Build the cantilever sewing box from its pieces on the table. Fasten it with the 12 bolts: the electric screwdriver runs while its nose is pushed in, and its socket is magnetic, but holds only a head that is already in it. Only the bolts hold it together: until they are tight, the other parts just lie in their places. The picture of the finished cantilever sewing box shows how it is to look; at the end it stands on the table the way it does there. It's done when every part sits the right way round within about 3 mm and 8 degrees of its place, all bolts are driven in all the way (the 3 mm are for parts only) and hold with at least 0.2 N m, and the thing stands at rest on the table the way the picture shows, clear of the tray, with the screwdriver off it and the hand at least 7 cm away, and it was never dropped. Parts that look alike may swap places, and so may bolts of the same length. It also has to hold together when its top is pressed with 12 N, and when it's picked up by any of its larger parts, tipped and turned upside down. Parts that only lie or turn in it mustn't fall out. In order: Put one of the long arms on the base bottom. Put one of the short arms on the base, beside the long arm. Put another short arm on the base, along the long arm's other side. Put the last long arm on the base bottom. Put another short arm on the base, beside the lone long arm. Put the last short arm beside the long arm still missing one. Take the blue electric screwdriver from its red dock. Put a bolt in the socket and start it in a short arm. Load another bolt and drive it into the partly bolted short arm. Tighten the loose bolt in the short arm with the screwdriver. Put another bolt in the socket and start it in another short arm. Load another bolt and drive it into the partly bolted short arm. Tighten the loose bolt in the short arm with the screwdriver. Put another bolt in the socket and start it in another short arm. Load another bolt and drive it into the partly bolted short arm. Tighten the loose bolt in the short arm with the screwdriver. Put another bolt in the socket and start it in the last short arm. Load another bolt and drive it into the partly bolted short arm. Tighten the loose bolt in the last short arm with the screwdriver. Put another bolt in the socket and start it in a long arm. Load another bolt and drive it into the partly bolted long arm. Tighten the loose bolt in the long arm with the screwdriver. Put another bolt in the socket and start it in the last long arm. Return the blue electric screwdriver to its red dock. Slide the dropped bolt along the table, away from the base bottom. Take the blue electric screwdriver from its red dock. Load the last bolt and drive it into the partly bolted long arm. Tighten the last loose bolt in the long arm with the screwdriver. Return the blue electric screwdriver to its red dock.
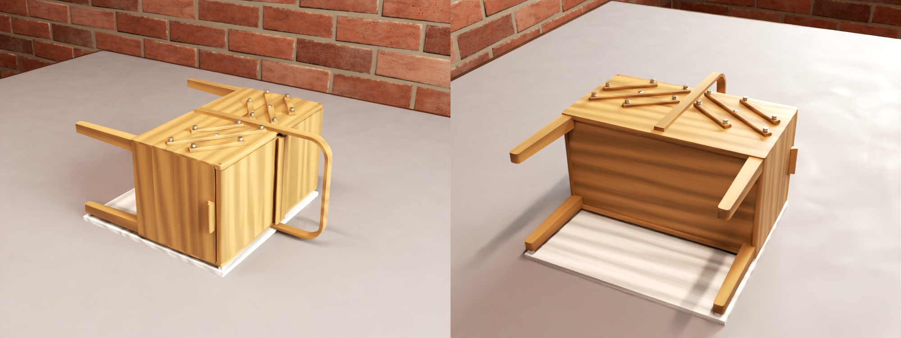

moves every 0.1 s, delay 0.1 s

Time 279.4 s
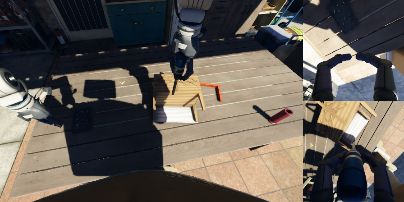C555 R523580338500600494551495414024t500479645i500520645e563497295 L402615304495600503596506473009t500513630i500488630e370522271 E500555

B487530457
L498499498 B484537446
B482544437
B481548432
B481550429
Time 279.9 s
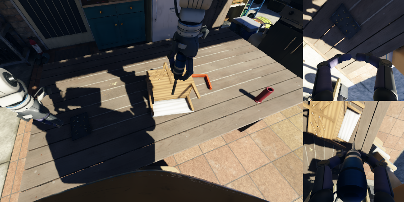C555 R523579338500600495551495414024t500479645i500520645e563497296 L402615304495600503596506473009t500513630i500488630e370522272 E500555

B480551427
B481548430
B482544438
B485538447
B488529458
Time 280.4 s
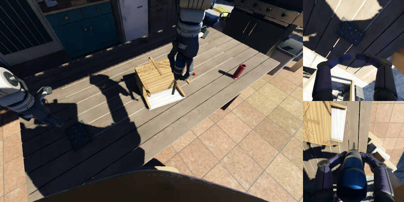C555 R524579338500600495551495414024t500479645i500520645e565497296 L403616304495600503596506473009t500513630i500488630e372522273 E500555

B491520470
B495510486
hold
hold
hold
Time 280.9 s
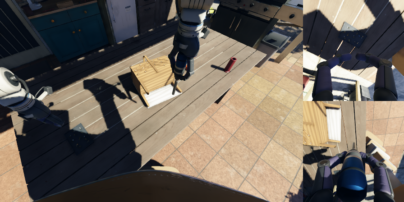C555 R524580338500600494551495414024t500479645i500520645e565497296 L403615304495600503596506473009t500513630i500488630e371522273 E500555

hold
hold
hold
hold
hold
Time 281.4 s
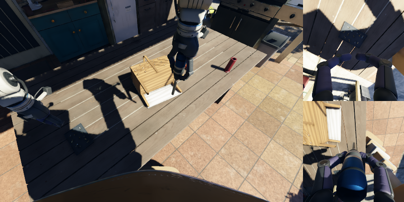C555 R524579338500600494551495414024t500479645i500520645e564497296 L402616304495600503596506473009t500513630i500488630e371522272 E500555

hold
hold
L501500499
L501506499
L501515499
L501526499e502519508
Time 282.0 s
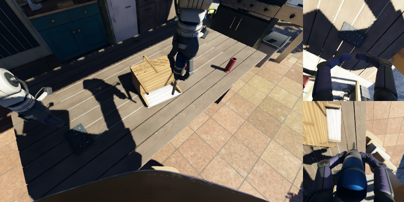C555 R524580338500600494551495414024t500479645i500520645e564497296 L402618304495600503596506473009t500513630i500488630e371524273 E500555

L501535499
L501542498e503530508
Re497503500 L501544499501501500500
L502543499e507528509
L502541501
